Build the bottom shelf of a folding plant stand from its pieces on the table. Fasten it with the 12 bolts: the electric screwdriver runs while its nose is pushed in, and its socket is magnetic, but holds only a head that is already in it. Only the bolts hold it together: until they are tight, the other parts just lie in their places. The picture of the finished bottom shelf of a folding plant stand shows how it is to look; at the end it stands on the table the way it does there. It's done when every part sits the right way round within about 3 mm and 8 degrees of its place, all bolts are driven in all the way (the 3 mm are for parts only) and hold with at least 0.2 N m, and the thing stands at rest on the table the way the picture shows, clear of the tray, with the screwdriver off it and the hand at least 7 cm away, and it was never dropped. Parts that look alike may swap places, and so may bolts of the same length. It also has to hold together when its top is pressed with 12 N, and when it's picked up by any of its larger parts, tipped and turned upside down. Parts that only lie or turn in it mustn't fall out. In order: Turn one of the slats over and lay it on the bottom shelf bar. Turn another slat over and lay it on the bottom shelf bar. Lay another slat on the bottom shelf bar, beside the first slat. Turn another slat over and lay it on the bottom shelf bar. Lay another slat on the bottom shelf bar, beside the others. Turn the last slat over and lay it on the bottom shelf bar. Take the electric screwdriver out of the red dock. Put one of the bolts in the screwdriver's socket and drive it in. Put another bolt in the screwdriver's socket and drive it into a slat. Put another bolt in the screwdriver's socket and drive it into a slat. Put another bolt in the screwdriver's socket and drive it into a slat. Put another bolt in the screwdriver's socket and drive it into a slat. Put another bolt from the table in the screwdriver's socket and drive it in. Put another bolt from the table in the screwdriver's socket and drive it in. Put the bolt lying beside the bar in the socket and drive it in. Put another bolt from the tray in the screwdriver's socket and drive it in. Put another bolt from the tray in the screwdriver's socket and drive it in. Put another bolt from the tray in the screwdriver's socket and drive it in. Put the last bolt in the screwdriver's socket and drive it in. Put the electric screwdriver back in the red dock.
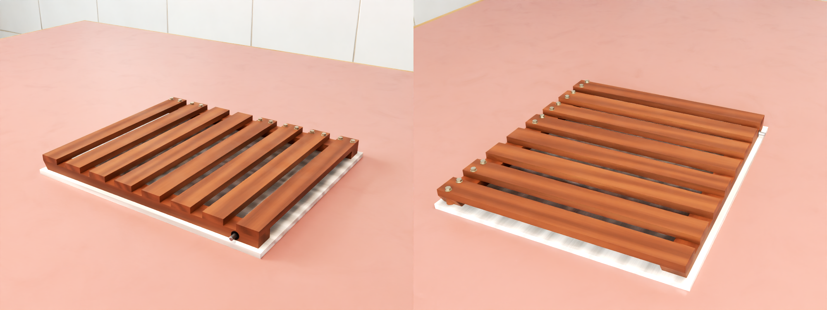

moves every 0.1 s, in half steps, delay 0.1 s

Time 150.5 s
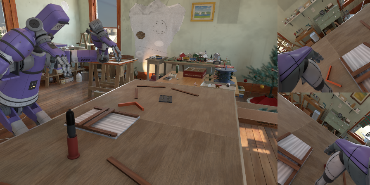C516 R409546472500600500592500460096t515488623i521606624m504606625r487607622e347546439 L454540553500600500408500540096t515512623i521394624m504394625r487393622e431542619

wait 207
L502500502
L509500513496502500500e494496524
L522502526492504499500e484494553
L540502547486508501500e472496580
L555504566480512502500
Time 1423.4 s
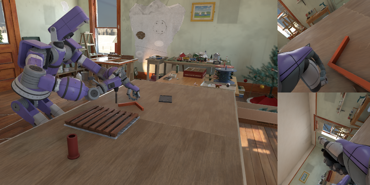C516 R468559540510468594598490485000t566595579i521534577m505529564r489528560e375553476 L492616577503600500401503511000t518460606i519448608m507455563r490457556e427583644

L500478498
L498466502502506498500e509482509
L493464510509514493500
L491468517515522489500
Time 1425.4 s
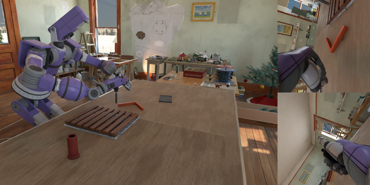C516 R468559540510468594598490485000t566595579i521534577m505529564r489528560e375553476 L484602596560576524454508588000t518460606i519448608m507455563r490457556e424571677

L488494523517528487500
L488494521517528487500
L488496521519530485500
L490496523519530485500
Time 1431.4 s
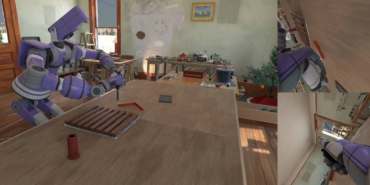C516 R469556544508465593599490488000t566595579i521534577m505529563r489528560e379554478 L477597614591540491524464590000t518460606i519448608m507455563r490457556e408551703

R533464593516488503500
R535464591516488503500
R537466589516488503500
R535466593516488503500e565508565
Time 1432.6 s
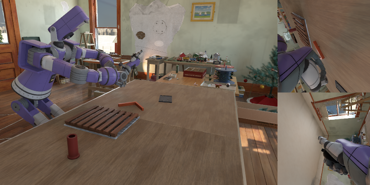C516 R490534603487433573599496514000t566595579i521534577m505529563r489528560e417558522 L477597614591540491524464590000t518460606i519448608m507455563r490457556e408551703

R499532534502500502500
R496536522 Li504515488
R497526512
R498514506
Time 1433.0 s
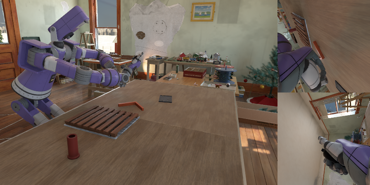C516 R491538614486430570598497517000t566595579i521534577m505529563r489528560e418562531 L477597614591540491524464590000t518460606i519448608m507455563r490457556e408551703

hold
hold
R500498500
hold
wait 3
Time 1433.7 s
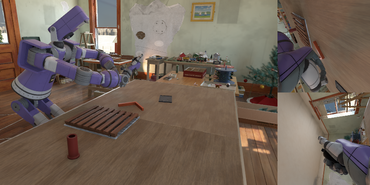C516 R491541615486430570599497517000t566595579i521534577m505529563r489528560e418563532 L477597614591540491524464590000t518460606i519448608m507455563r490457556e408551703

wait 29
Li504516488
hold
hold
hold
hold
hold
hold
hold
hold
hold
hold
hold
hold
hold
hold
hold
hold
hold
hold
hold
Li504516487
hold
hold
hold
hold
hold
hold
hold
hold
hold
hold
hold
hold
hold
hold
L500500502
L506498506
L515494513
L528492524
L537490535
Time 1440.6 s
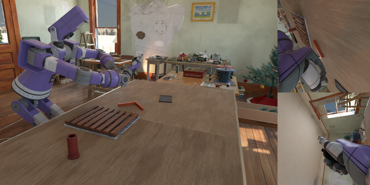C516 R491541615486430570599497517000t566595579i521534577m505529563r489528560e418563532 L479596616591540491524464590000t518460606i519448608m507455563r490457556e408550704

L539488535
L536486531
L525484518
L512480503500502500500
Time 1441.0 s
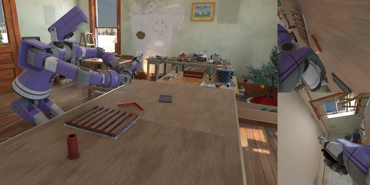C516 R491541615486430570599497517000t566595579i521534577m505529563r489528560e418563532 L486594622591540491524464590000t518460606i519448608m507455563r490457556e407546705

L502484494500506502500
L500490496500510504500
L500492498498512506500
L502494500498510506500
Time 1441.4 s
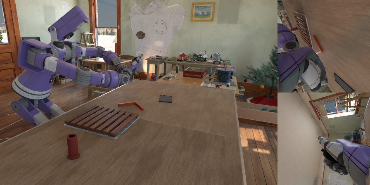C516 R491541615486430570599497517000t566595579i521534577m505529563r489528560e418563532 L488591622590541487529465589000t518460606i519448608m507455563r490457556e408543705

L502494498
hold
L500498498500498498500
L500498500
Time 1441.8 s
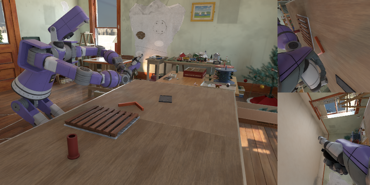C516 R491541615486430570599497517000t566595579i521534577m505529563r489528560e418563532 L488590622589543483533467588000t518460606i519448608m507455563r490457556e408542704

hold
L500498500500498500500
hold
hold
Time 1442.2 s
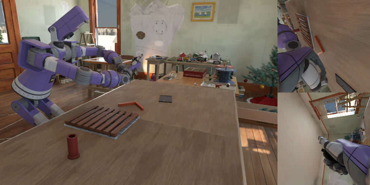C516 R491541615486430570599497517000t566595579i521534577m505529563r489528560e418563532 L488589622589543484532466589000t518460606i519448608m507455563r490457556e408542704

Lt502485491
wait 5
L500498498
hold
hold
hold
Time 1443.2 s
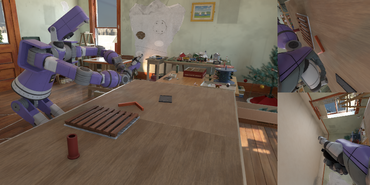C516 R491541615486430570599497517000t566595579i521534577m505529563r489528560e418563532 L488589621589543484532466589000t518460606i519448608m507455563r490457556e408542704

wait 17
Lt502485492
hold
hold
hold
hold
hold
hold
hold
hold
hold
hold
Li504516486
hold
hold
hold
hold
hold
hold
L498502500500498498500
hold
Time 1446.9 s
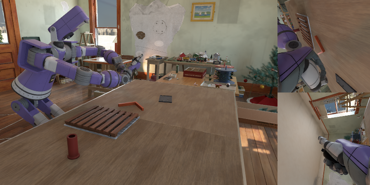C516 R491541615486430570599497517000t566595579i521534577m505529563r489528560e418563532 L488589621589543485531466589000t518460607i519448608m507455563r490457556e408542704

L500502500502498500500
L500502500502498500500
hold
hold
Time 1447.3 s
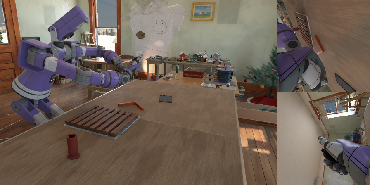C516 R491541615486430570599497517000t566595579i521534577m505529563r489528560e418563532 L488589621590542486530465589000t517460607i519448608m507455563r490457556e408542704

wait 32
Lt502487493i504515487
Lt502490494i503513489
L500502500t501492496i502510492
Lt501497499i501504498
Lt500501500i500499500
hold
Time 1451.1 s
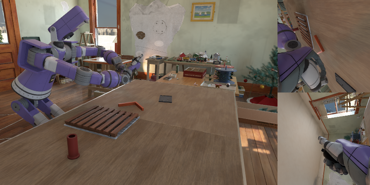C516 R491541615486430570599497517000t566595579i521534577m505529563r489528559e418564532 L488589621590542486530465589000t518460607i520448608m507455563r490457556e408542704

L500500500t500502500i499498500
Lt500503500i499497500
Lt500506500i499493500m500500501r500500501
Lm500501505r500501505
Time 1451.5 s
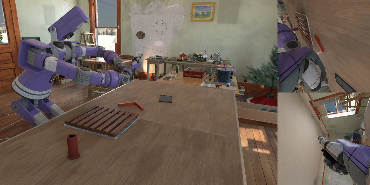C516 R491540615486430570599497517000t566595579i521534577m505529563r489528560e418563532 L488589621590542486530465589000t518462607i519446608m507455563r490457556e408542704

Lt500502500m500501506
Lm500500506r500501505
R500498500 Lm500500506r500501505
R502488496 L496498500m500500505r500501505
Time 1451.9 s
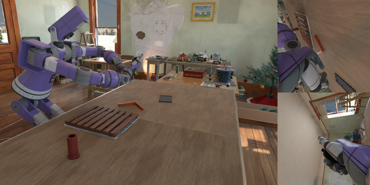C516 R491541615486430570599497517000t566595579i521534577m505529563r489528560e418563532 L488589621590542486530465589003t517466607i518440608m507456568r490458560e408542704

R505474488 L492496501m500501504r500501504
R506456478 L482492503m499500502r500501502
R505446466e501466464 L474488504
R495470439492506497500 L468486504
